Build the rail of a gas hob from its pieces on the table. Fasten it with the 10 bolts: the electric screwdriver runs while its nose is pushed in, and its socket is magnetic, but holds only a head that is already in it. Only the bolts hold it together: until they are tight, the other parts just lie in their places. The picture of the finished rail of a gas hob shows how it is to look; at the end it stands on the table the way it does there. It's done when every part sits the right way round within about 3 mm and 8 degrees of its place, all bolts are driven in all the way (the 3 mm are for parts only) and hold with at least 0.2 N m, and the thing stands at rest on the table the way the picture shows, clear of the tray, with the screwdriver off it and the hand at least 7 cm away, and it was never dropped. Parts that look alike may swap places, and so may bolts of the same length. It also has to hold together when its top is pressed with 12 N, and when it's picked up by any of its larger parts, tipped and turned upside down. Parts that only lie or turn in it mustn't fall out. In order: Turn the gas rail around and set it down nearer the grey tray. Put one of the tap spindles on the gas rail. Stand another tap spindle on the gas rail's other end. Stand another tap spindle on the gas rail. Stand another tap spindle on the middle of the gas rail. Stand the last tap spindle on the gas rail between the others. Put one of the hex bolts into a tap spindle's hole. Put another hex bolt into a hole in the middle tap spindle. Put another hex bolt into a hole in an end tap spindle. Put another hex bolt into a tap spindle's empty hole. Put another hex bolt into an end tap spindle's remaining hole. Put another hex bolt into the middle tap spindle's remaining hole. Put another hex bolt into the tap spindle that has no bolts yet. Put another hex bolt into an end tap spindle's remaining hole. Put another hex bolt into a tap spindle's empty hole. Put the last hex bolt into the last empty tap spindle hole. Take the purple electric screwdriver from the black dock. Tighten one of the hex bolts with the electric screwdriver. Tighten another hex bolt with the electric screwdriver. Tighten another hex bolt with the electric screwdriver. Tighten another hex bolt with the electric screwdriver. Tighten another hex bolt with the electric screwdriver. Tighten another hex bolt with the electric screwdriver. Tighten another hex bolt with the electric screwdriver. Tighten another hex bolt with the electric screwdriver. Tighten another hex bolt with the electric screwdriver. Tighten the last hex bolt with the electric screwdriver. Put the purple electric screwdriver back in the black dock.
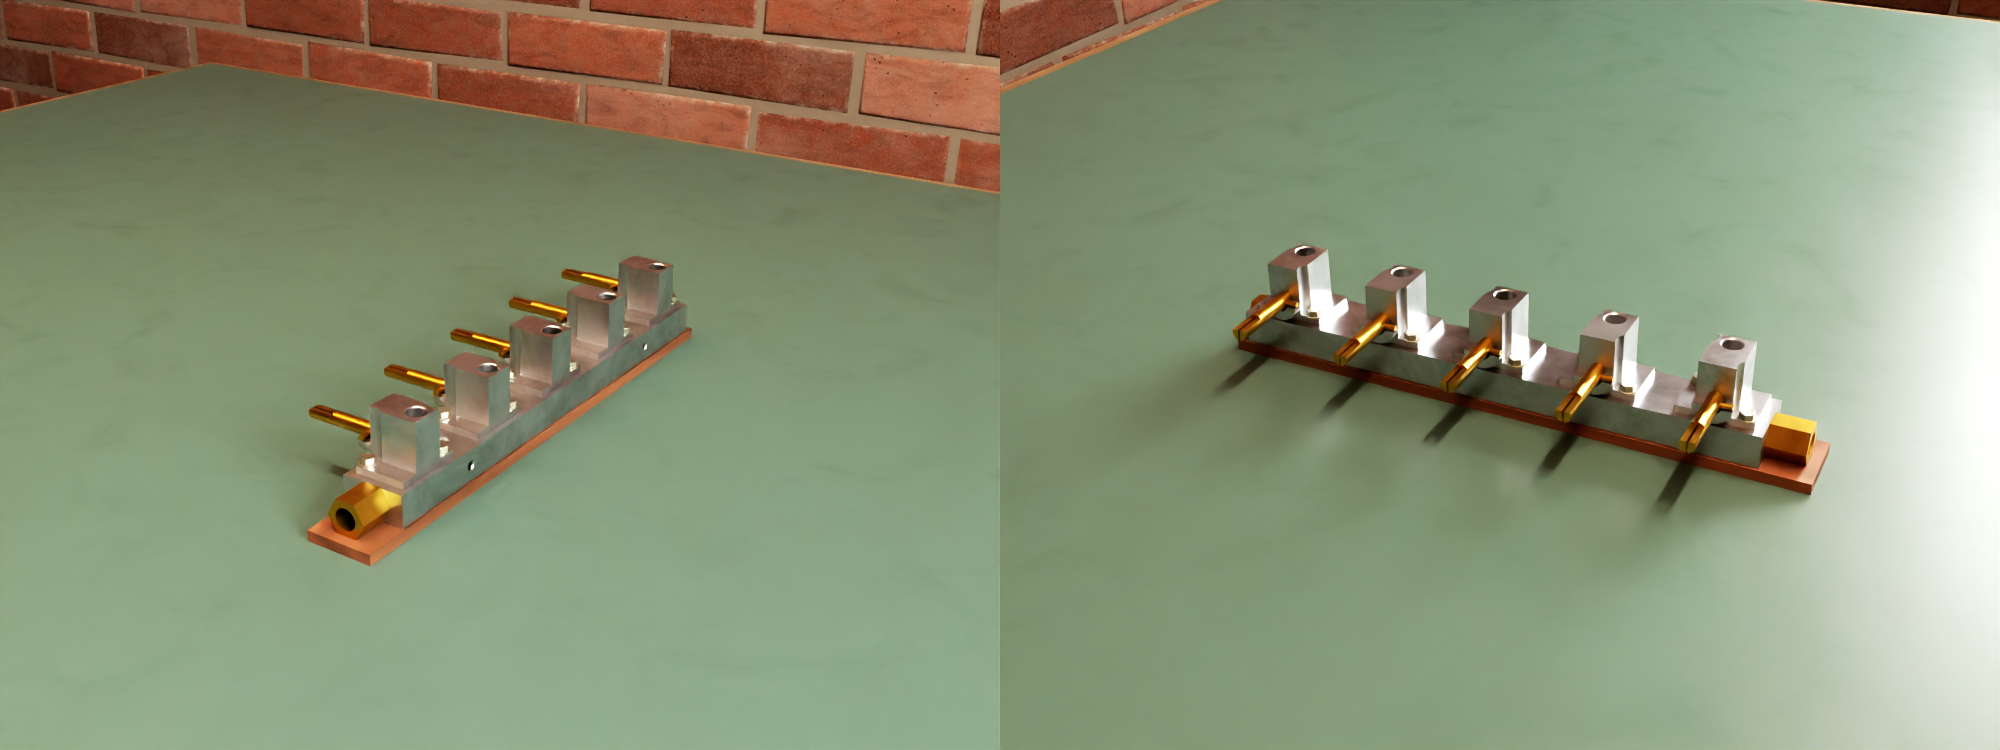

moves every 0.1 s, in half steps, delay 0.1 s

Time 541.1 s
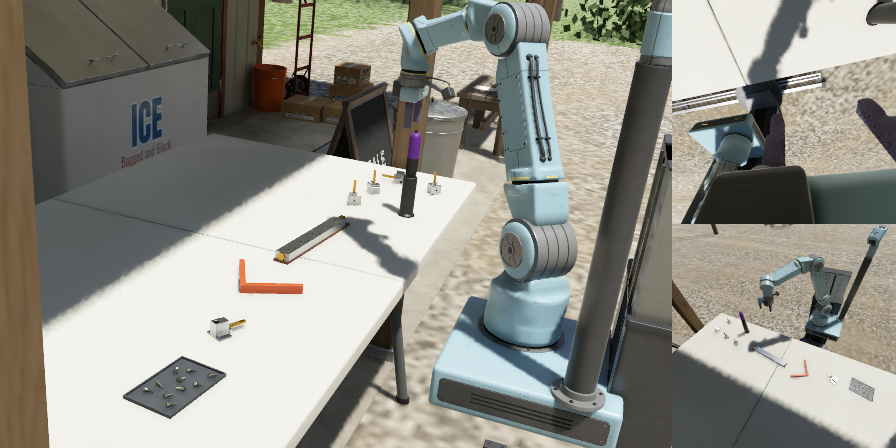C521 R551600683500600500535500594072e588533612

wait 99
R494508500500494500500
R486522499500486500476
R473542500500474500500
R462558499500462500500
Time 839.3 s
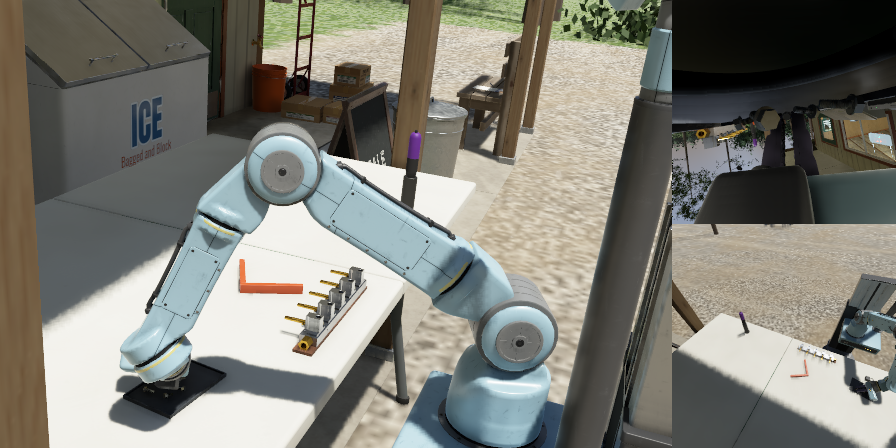C521 R450676527502565576400500502008e489572496

R503466503500506506500
R511454506499514514500
R519454512497520521500
R525458515497526527500
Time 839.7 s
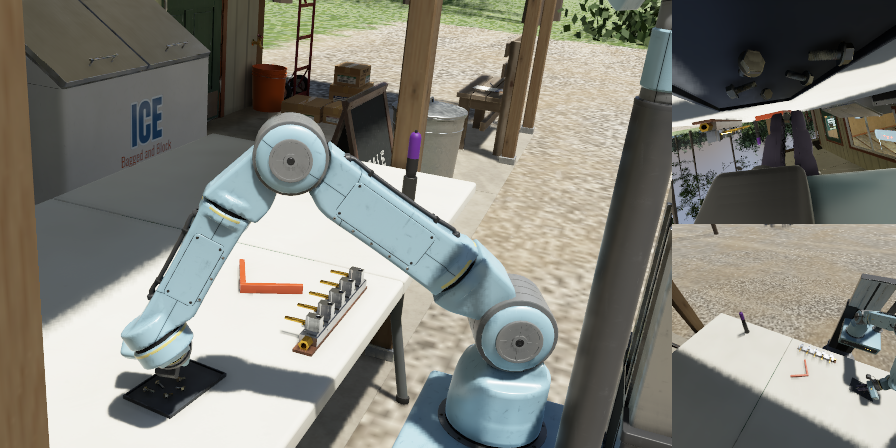C521 R450669528502565576400495507008e493567497

R527464516497530530500
R527466516498532531500
R527468516498534534500
R527472516498536534500
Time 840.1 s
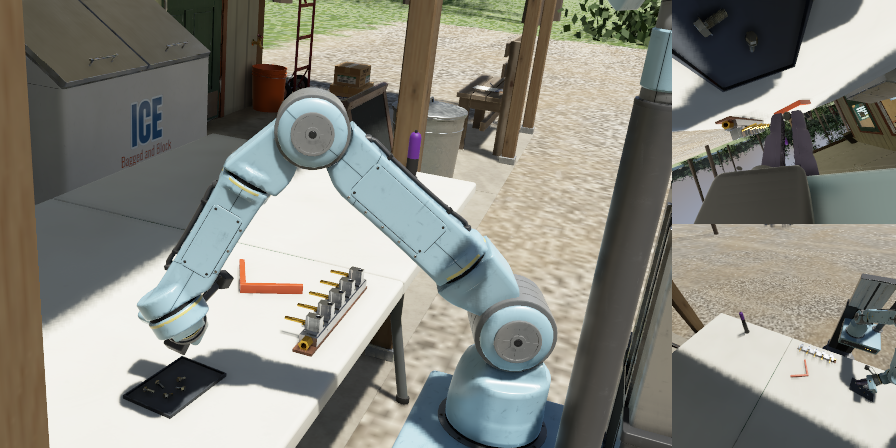C521 R456661531504567574408474528008e499559499

R529478517498536534500
R526486517498536537500
R526490517498538537500
R525492515498540537500
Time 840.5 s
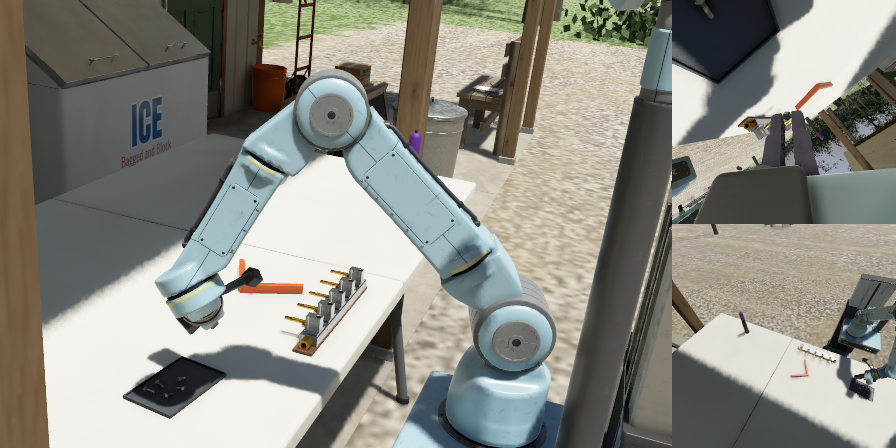C521 R462656535505569572429452551008e505553502

R525494515498542537500e517488519
R525498515500542535500
R523500514500542535500
R522500512500542535500
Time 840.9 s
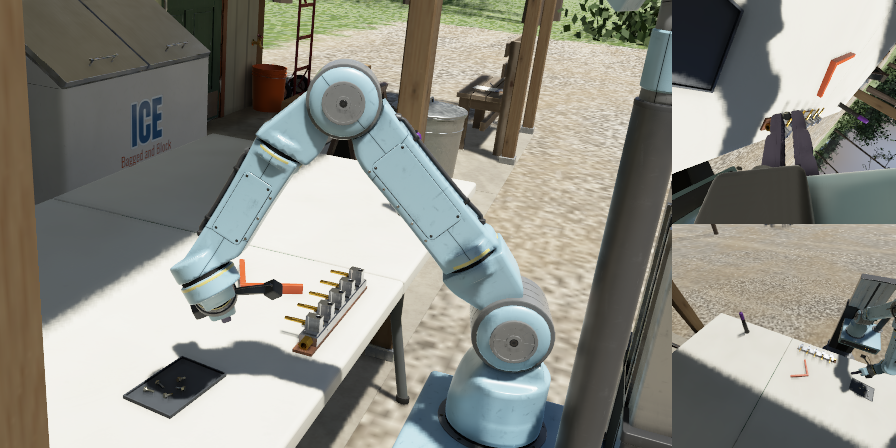C521 R467655538507572569463438569008e509550505

R523500514500542535500
R523500514500542535500
R525500515500542533500
R525498515500544533500
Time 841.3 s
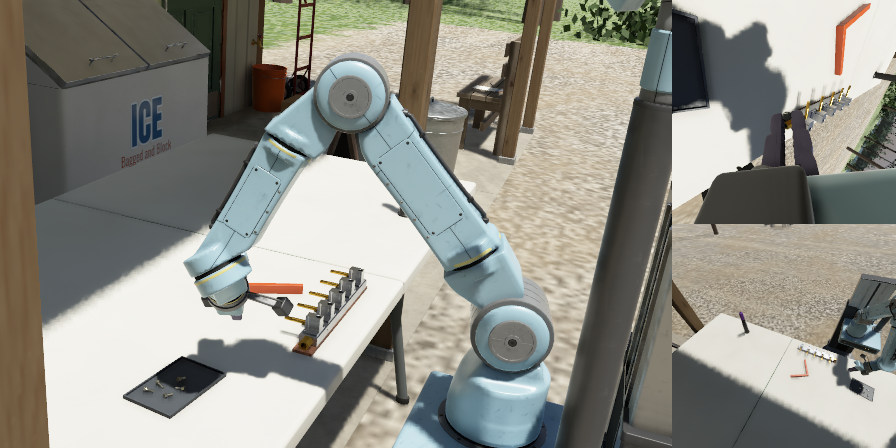C521 R472655541509574566504433574008e511548507

R525500515501544534500
R525500515501544534500
R526500514503544533500
R525500513501544531500
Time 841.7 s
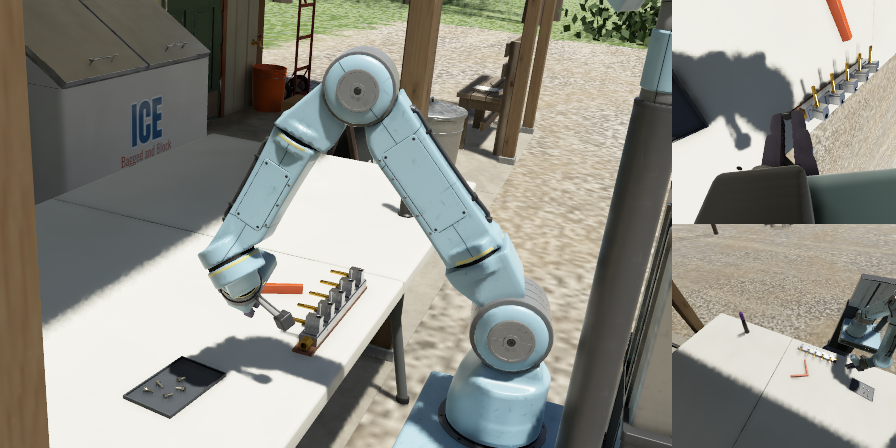C521 R478655544511577563544439566008e514546509

R523500514501546531500
R523502517501546531500
R525504515504546531500
R525502515503544530500
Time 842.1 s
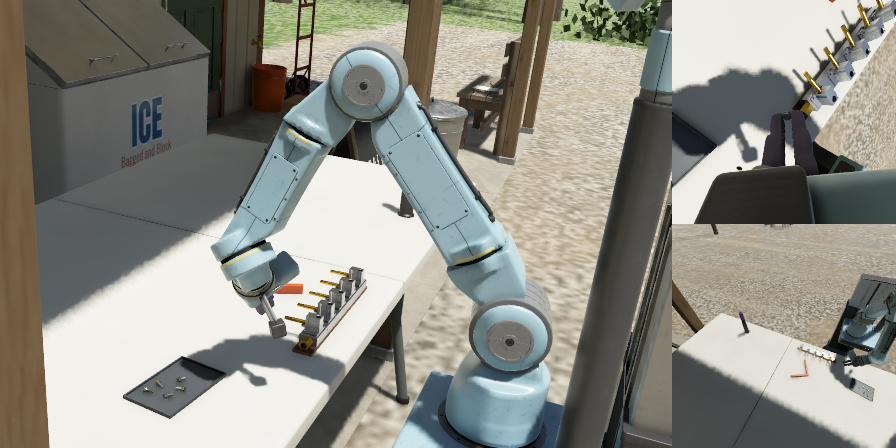C521 R483655548514579560576453544008e517544510

R525502515503544530500
R527504516503544530500e511496515
R527508516503544527500
R527510518503544524500
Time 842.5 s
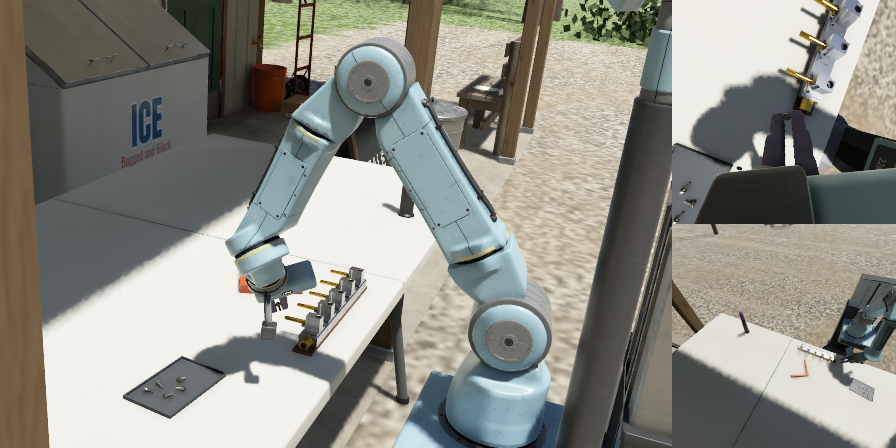C521 R489656551515581557595472514008e519543512

R527512518503542524500
R527514518504540526500
R529514517504538523500
R526518514503534519500
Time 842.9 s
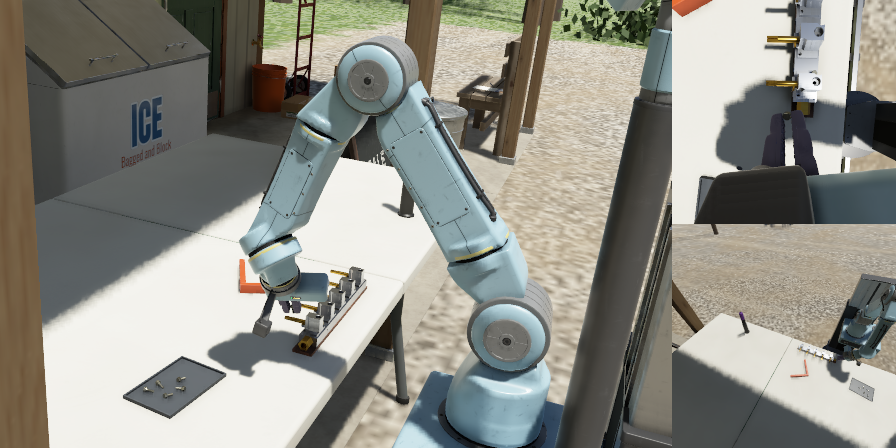C521 R495658555517582554598491483008e519543514

R522522512502528514500
R514526509501516510500
R507528507501506504500
R504524504
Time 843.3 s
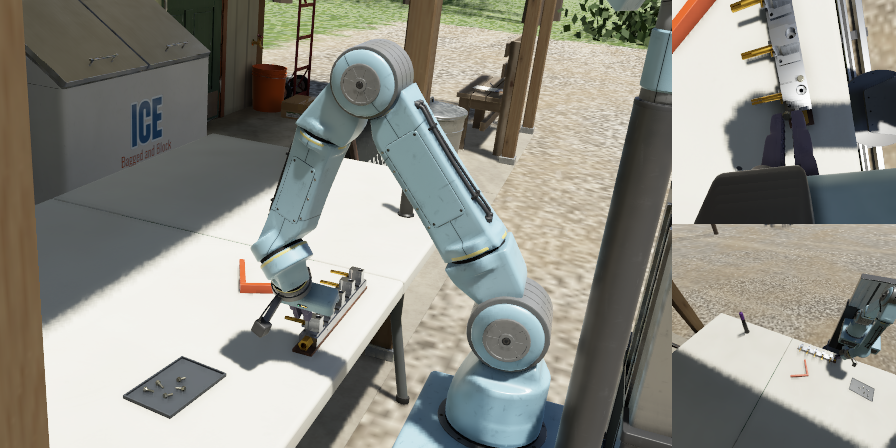C521 R499663558519583552593502463008e517545516

R501518504
R500512503
R500510503
hold
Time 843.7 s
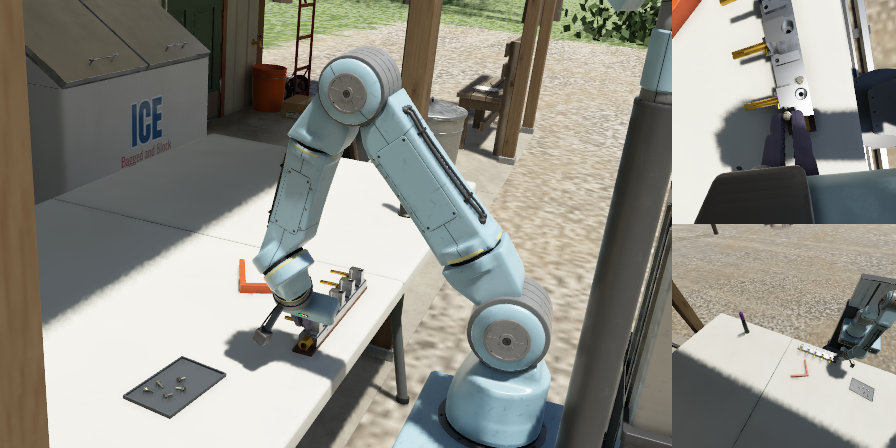C521 R500667559519583552593503463008e514548517

hold
hold
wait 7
R499502501
R499504501
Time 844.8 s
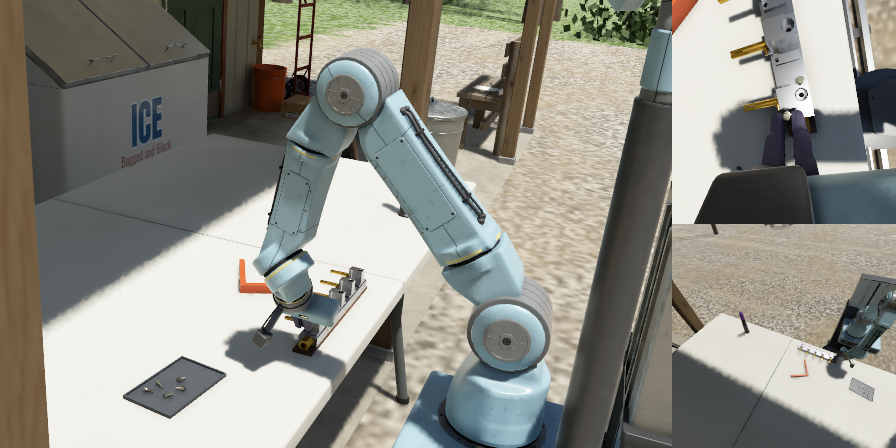C521 R500668559519583552593503463008e513548517

R499506501
R500506500
R500506500
R500504500
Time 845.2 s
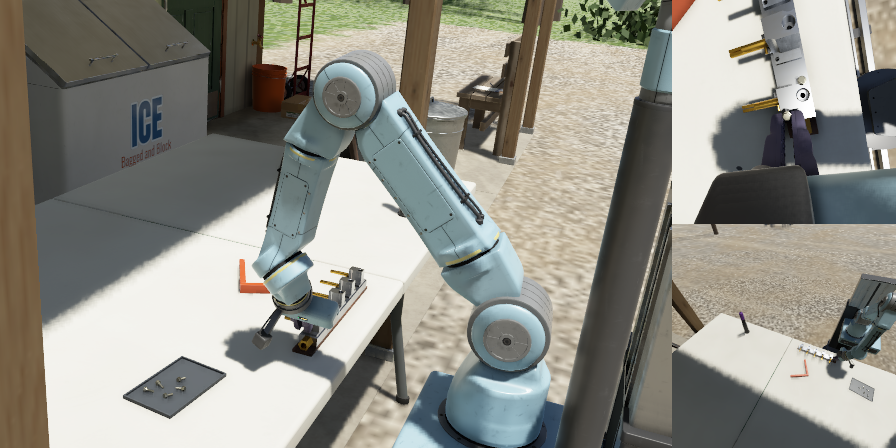C521 R500669559519583552593503463008e512549517

hold
hold
hold
hold
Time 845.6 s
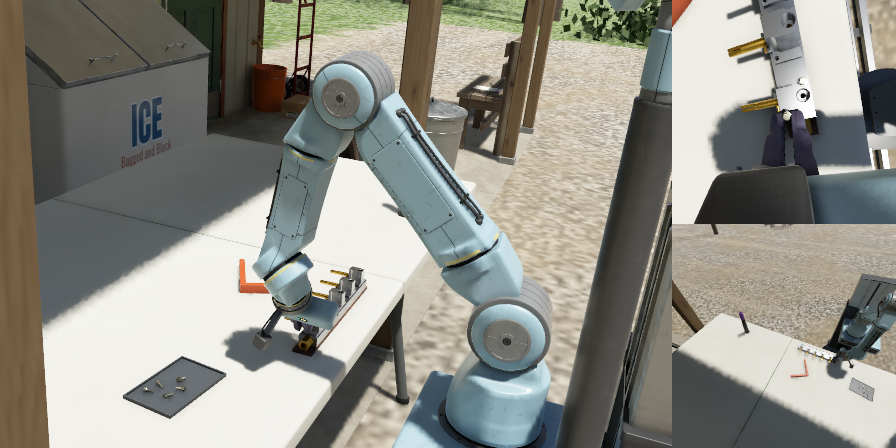C521 R500669559519583552593503463008e512549517

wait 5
R500502500496502501500
R501506501486502502500
R501508501480500502500
hold
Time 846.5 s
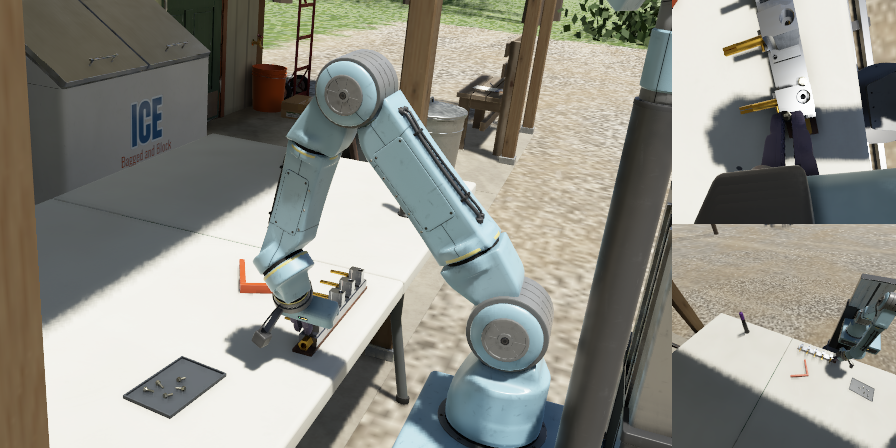C521 R500670559518587546592501462008e513549520

hold
hold
R500500500500500500514
hold
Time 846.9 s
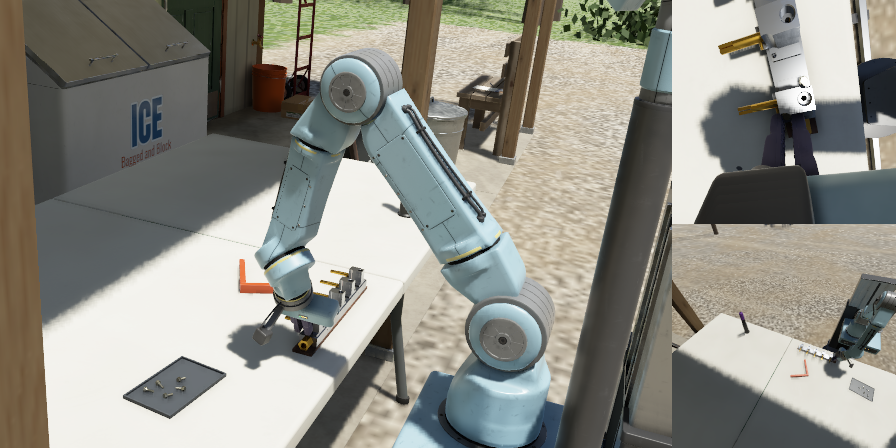C521 R500670559518588544592500462008e515549522

R500500500500500500505
hold
hold
hold
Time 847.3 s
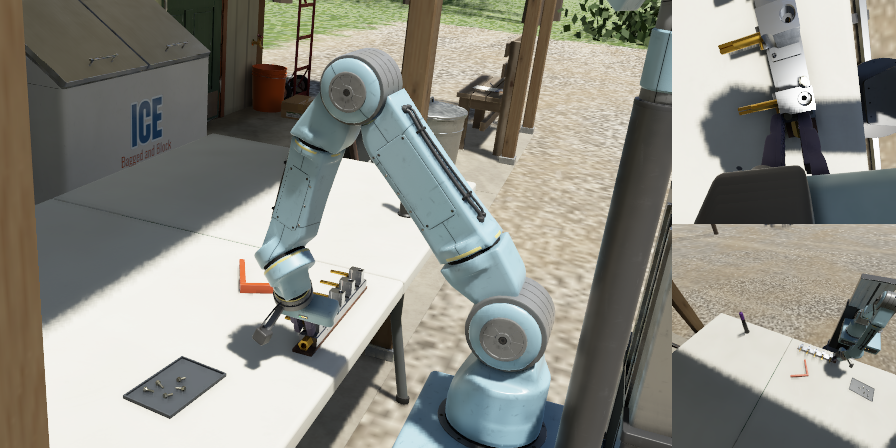C521 R500670559518588544592500462014e515549522

hold
R497500500
R496500501
hold
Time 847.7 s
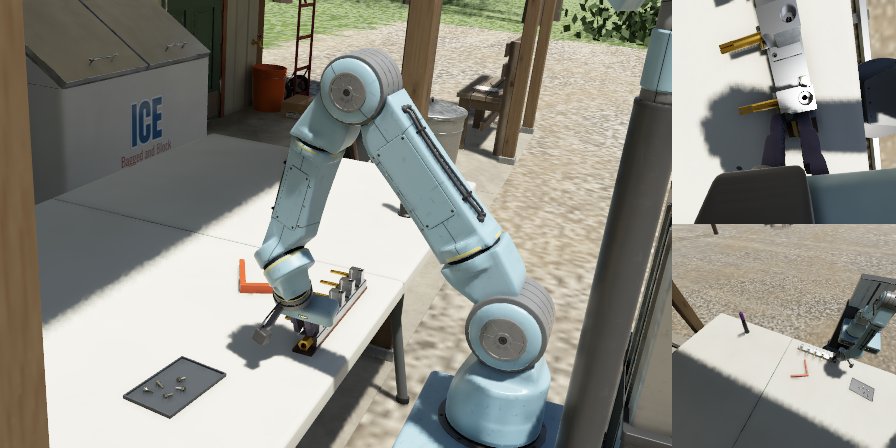C521 R499670559518588544592500462014e515549522

hold
hold
hold
hold
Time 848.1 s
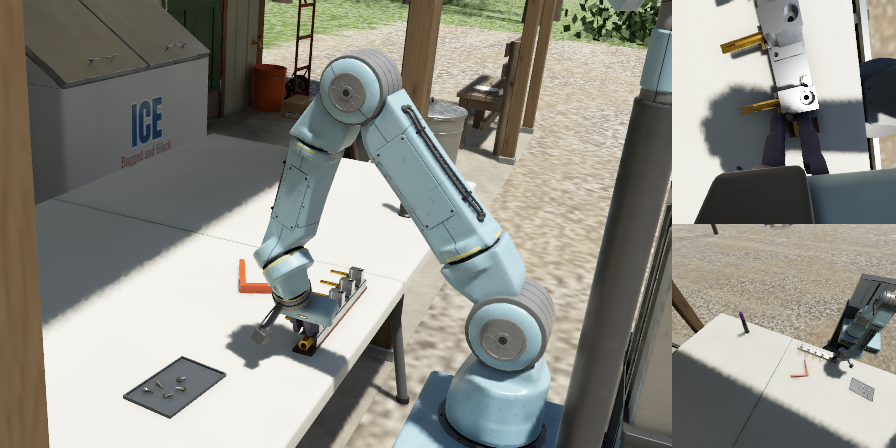C521 R499670559518588544592500462014e514549523

hold
hold
hold
hold
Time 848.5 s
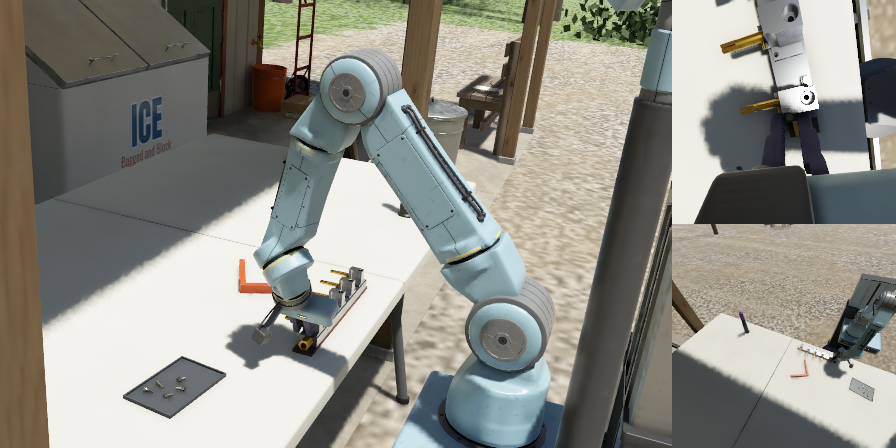C521 R499670559518588544592500462014e514549523

hold
hold
hold
hold
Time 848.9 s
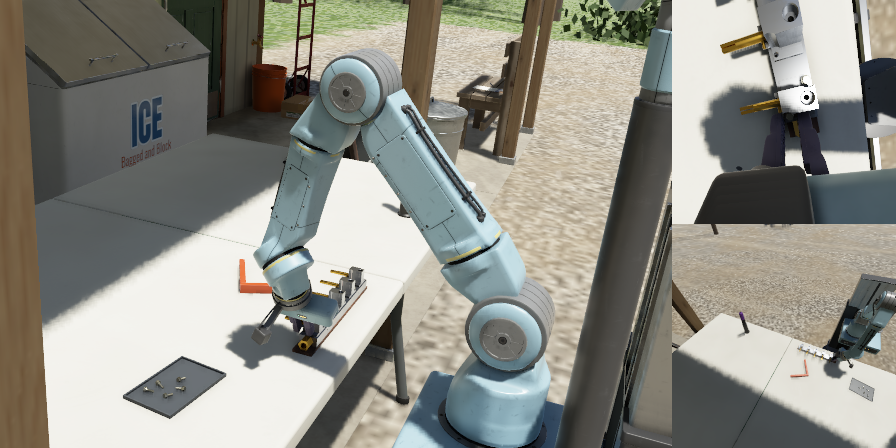C521 R499670559518588544592500462014e514549523

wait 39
R500498500
R499488496
R496476490
R495468486499500499500
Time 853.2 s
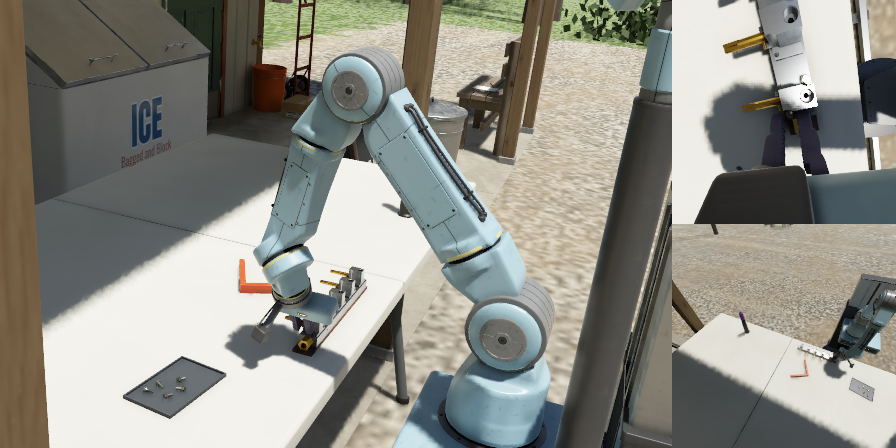C521 R499669559518588544592500462014e515548522

R492466483
R485470481496494493500
R476478479492486488500
R469486477488482484500
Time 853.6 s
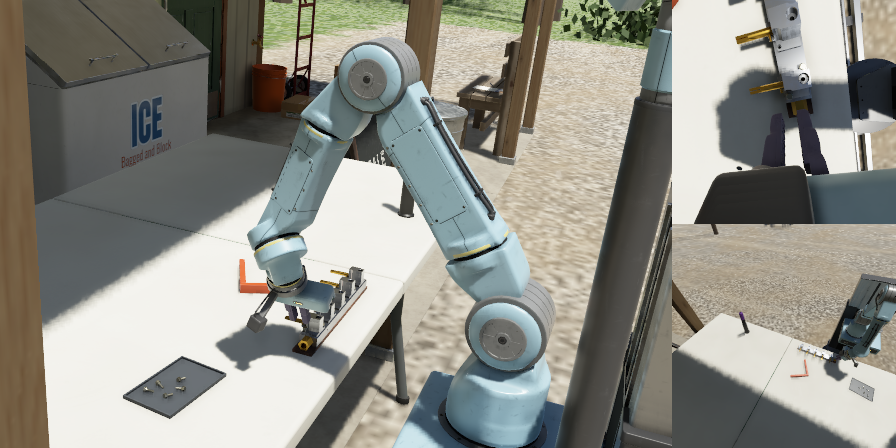C521 R496661554520589542594494467014e521544520

R463488471487478479500
R458488465484474477500
R454488464480470475500
R454488464476468473500
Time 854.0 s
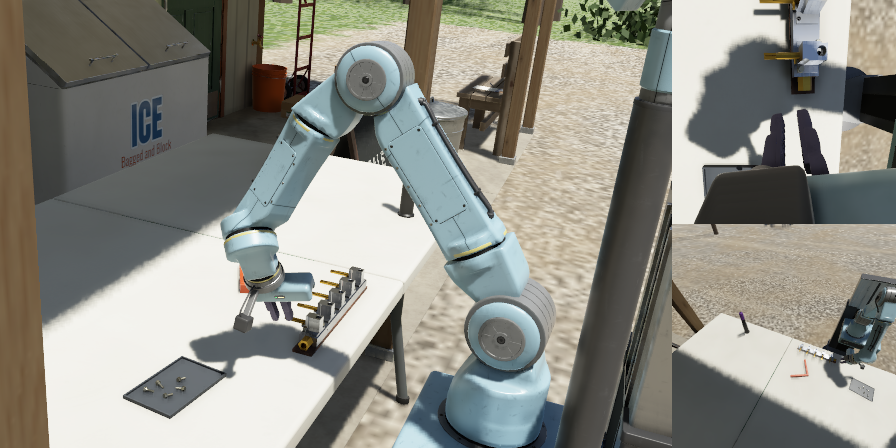C521 R487658547528589535596475487014e518546522

R454492464475466472500e478524520
R454496464473464473500
R455500465470464473500
R455500465469462474500
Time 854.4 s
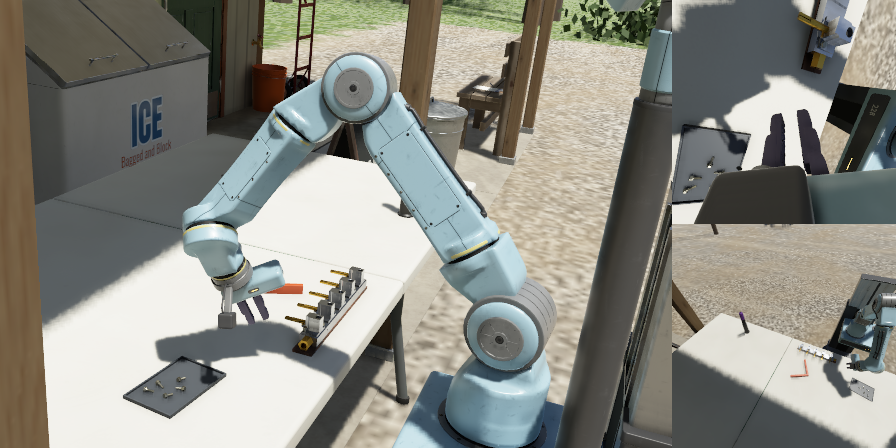C521 R478657540537589527590458514014e514550524

R455500465469462474500
R457500464467464476500
R454502464466464477500
R455502465464464478500
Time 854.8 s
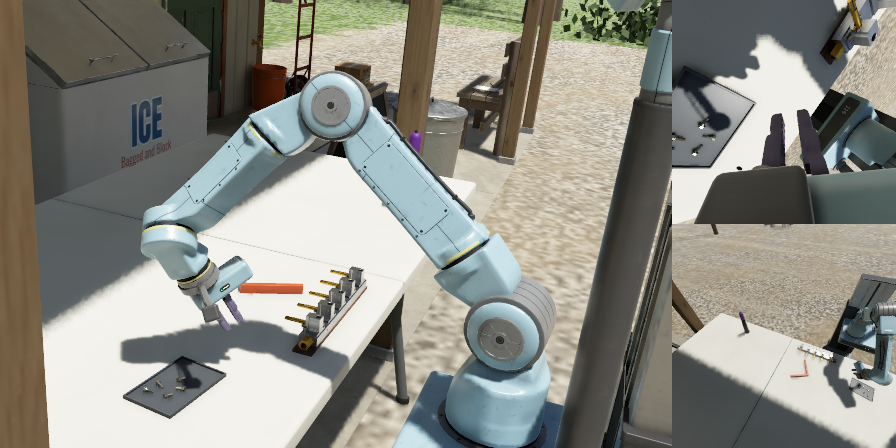C521 R468657532548586517572450548014e506558526

R458502465463464480500
R458502462461466481500
R457504464461466481500
R455510462461466481500
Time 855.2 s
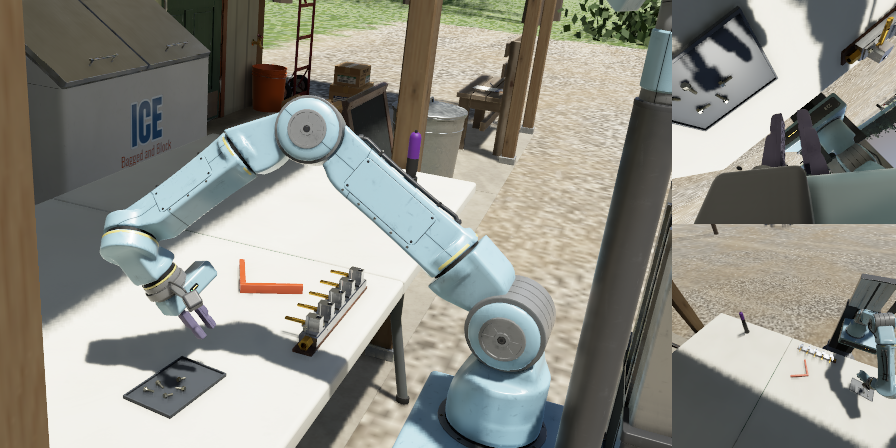C521 R459657524557582507548459577014e498568527

R454514464461468484500
R451524461460470485500
R451534461461472487500
R455538462465476488500
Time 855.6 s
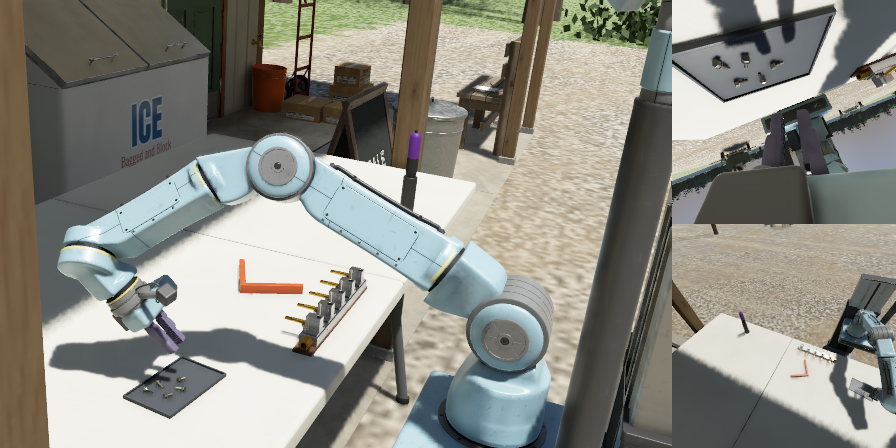C521 R449661516566575499524480595014e488583524

R462536470471480491500
R473532479479486495500
R482530486487492498500
R490524492493496498500
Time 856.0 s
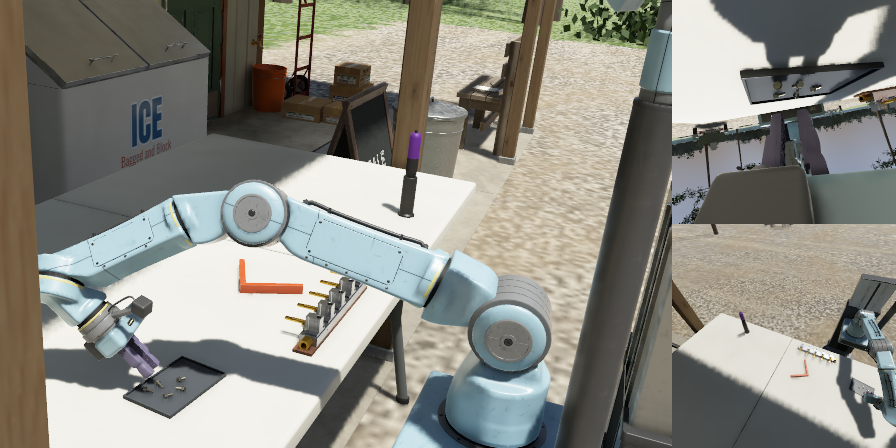C521 R441668510571570494510498599014e480599518

R496520496
R497514497
R499510499
hold
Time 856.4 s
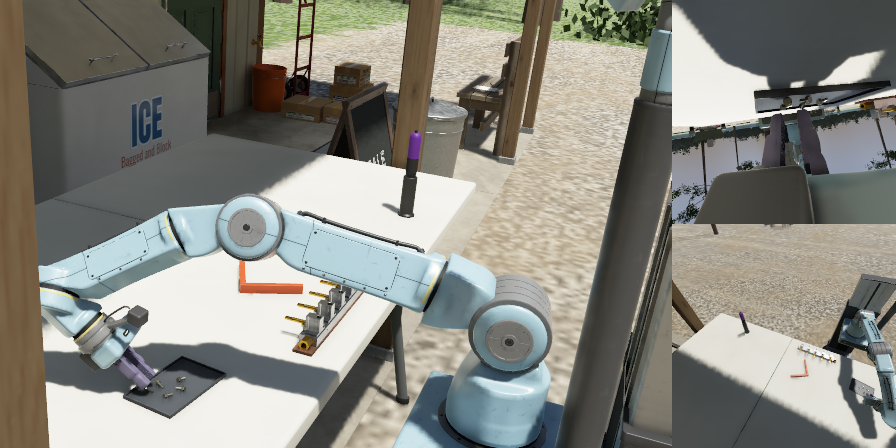C521 R440672509572569493509500600014e478605517

hold
hold
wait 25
R500504500
R500512500
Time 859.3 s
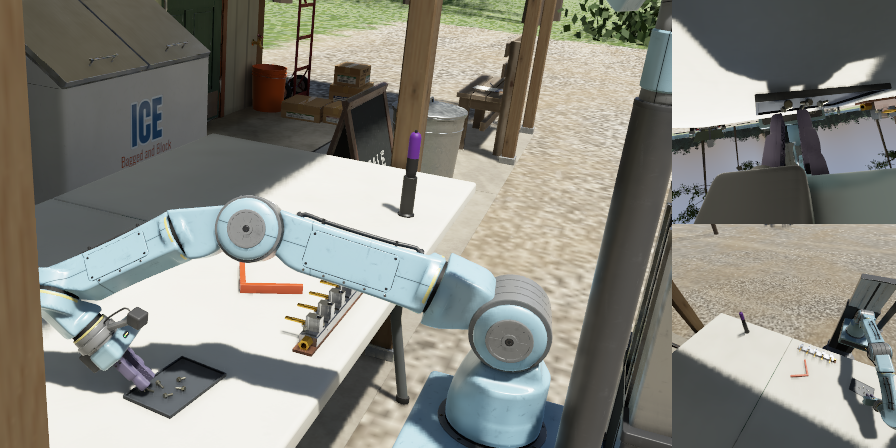C521 R440673509572569493509500600014e478605517

R500514503
R501512504
R501508504
hold
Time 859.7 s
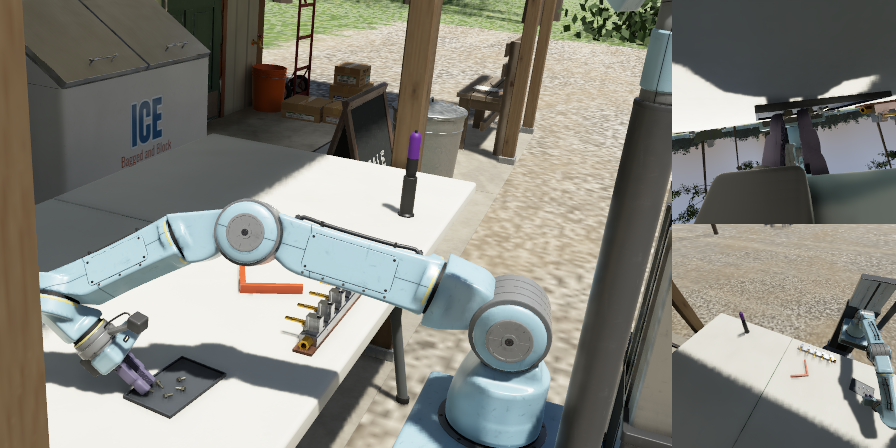C521 R440675510572569493509500600014e478607517

hold
R500500500500500500486
hold
hold
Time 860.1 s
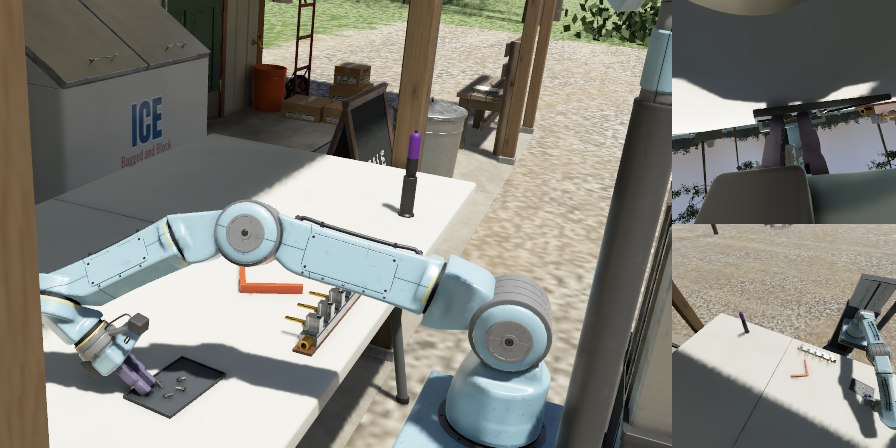C521 R440676510572569493509500600013e478607517

hold
hold
hold
hold
